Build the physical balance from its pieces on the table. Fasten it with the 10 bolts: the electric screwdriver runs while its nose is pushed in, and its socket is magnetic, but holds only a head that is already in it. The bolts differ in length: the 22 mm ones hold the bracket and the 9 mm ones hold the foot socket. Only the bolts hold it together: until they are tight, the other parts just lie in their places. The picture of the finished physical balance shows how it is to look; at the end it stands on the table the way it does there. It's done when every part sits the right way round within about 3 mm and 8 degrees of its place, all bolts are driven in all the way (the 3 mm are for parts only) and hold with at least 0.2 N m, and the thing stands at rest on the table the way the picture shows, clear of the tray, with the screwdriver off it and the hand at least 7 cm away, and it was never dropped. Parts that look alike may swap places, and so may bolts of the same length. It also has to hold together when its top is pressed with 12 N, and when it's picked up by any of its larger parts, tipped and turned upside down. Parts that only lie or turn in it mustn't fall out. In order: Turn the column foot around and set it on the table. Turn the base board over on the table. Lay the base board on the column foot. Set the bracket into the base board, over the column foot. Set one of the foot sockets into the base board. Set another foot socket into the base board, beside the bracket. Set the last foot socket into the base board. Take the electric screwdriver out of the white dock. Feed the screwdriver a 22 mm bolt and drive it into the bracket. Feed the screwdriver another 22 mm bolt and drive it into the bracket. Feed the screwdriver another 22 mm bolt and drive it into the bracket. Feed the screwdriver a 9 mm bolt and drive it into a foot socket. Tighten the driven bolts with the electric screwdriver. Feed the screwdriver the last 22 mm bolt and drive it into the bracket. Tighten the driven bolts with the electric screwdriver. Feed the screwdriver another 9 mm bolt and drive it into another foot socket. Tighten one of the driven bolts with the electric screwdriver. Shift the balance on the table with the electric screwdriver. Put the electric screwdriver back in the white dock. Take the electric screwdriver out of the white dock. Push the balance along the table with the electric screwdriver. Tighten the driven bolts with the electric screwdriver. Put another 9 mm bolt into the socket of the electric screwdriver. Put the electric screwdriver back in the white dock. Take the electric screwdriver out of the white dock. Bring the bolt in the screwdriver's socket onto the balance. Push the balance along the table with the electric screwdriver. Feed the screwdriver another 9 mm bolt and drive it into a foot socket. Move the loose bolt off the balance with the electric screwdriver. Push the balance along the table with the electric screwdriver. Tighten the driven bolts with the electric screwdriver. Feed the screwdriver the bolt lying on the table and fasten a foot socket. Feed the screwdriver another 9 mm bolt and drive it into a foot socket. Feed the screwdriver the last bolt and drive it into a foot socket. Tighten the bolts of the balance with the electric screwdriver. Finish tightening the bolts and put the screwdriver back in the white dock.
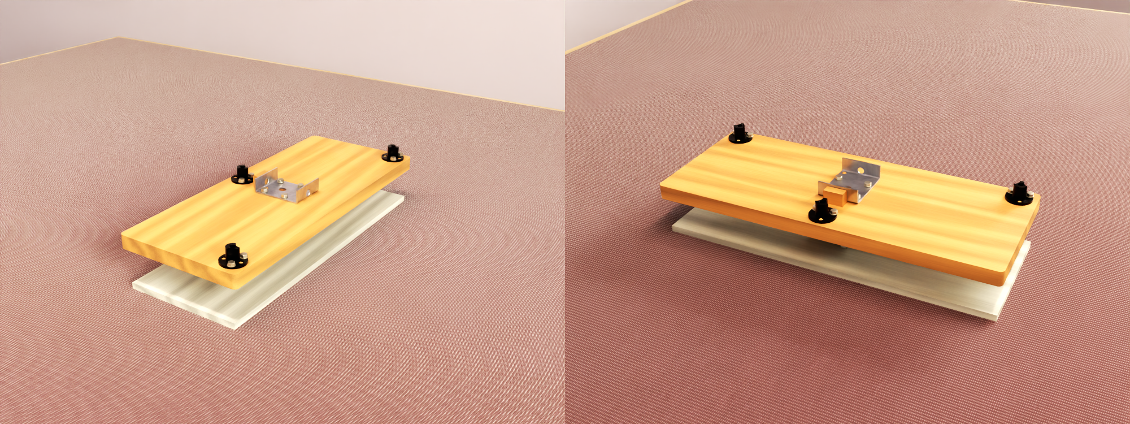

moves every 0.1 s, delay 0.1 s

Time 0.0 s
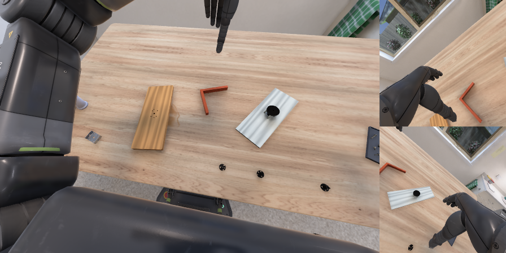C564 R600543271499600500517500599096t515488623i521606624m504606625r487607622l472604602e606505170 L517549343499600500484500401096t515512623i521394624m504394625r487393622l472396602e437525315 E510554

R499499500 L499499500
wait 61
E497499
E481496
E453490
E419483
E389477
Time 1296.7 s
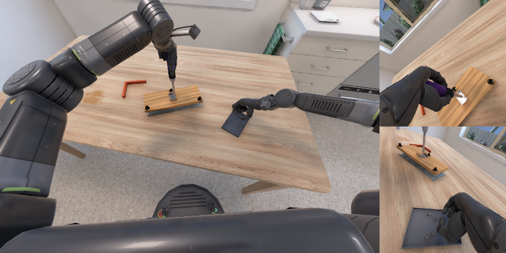C558 R558630351472595485446498584002t517535606i518559607m506543574r490540566l478539560e624550281 L479582378496600496498496400021t518474624i523438624m506436625r490457556l478458551e417550309 E497553

hold
hold
hold
hold
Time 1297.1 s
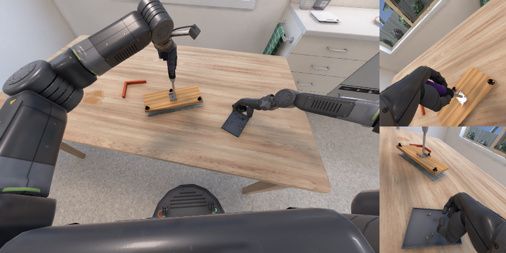C558 R558630351472595485446498584002t517535606i518559607m506543574r490540566l478539560e624550281 L479582378496600496498496400021t518474624i523438624m506436625r490457556l478458551e417550309 E497553

hold
hold
hold
hold
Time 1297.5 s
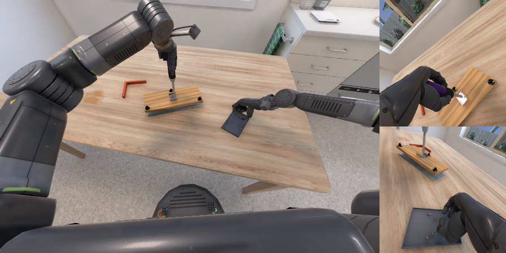C558 R558630351472595485446498584002t517535606i518559607m506543574r490540566l478539560e624550281 L479582378496600496498496400021t518474624i523438624m506436625r490457556l478458551e417550309 E497553

hold
hold
hold
hold
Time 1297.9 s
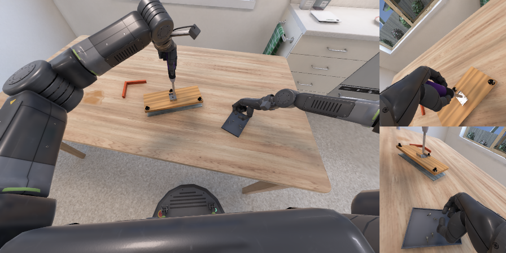C558 R558630351472595485446498584002t517535606i518559607m506543574r490540566l478539560e624550281 L479582378496600496498496400021t518474624i523438624m506436625r490457556l478458551e417550309 E497553

hold
hold
hold
hold
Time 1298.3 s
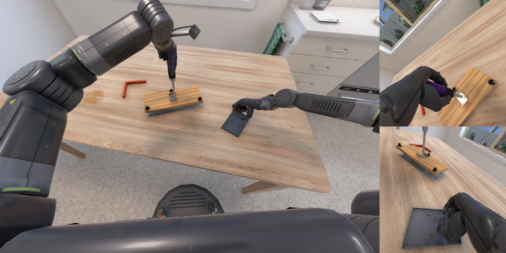C558 R558630351472595485446498584002t517535606i518559607m506543574r490540566l478539560e624550281 L479582378496600496498496400021t518474624i523438624m506436625r490457556l478458551e417550309 E497553

hold
hold
Lt500476492
hold
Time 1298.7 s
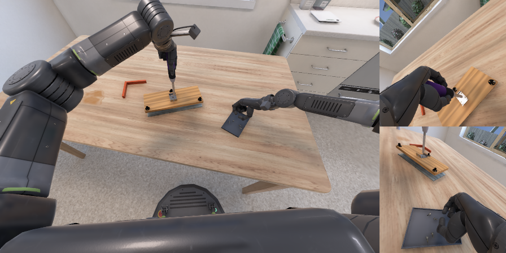C558 R558630351472595485446498584002t517535606i518559607m506543574r490540566l478539560e624550281 L479582378496600496498496400021t518474624i523438624m506436625r490457556l478458551e417550309 E497553

hold
L500498498
L501498497
L503498495
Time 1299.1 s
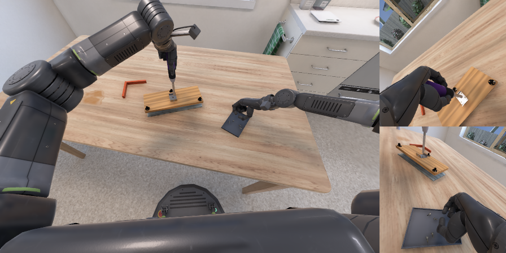C558 R558630351472595485446498584002t517535606i518559607m506543574r490540566l478539560e624550281 L479582378496600496498496400021t518474624i523438624m506436625r490457556l478458551e417550309 E497553

L505498494
L506498493
L505498494
L503498496
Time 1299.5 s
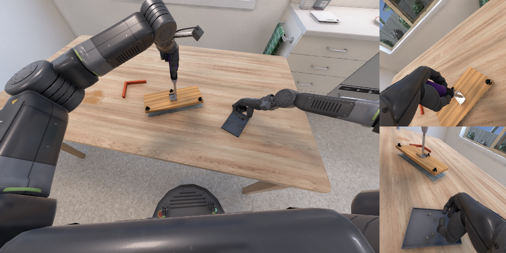C558 R558630351472595485446498584002t517535606i518559607m506543574r490540566l478539560e624550281 L481582376496600496498496400021t518474624i523438624m506436625r490457556l478458551e418551309 E497553

hold
hold
hold
hold
